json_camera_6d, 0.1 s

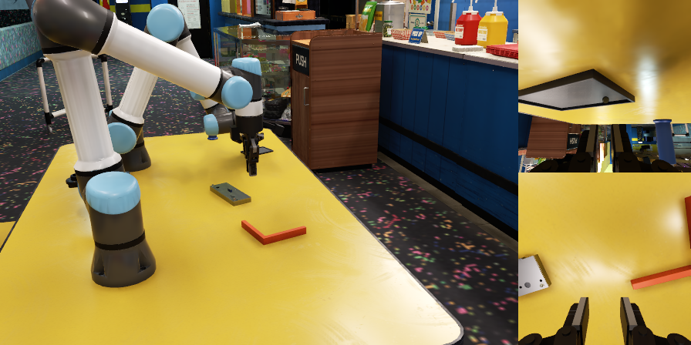R -22 -20 1466, 4 95 32, 21 31 -93, 29. L -45 -123 2105, -1 28 96, -100 5 -3, 11. Camera 618, -3 -95 -32
{"right": {"position": [-0.022, -0.020, 1.466], "rotation": [0.977, -0.105, 0.186, 0.209, 0.310, -0.927], "gripper": 0.029}, "left": {"position": [-0.045, -0.123, 2.105], "rotation": [0.052, 0.960, -0.274, -0.999, 0.046, -0.028], "gripper": 0.011}}

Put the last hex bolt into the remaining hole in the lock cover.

{"right": {"position": [-0.022, -0.019, 1.466], "rotation": [0.977, -0.104, 0.186, 0.209, 0.310, -0.927], "gripper": 0.029}, "left": {"position": [-0.044, -0.122, 2.105], "rotation": [0.053, 0.961, -0.273, -0.999, 0.048, -0.025], "gripper": 0.011}}
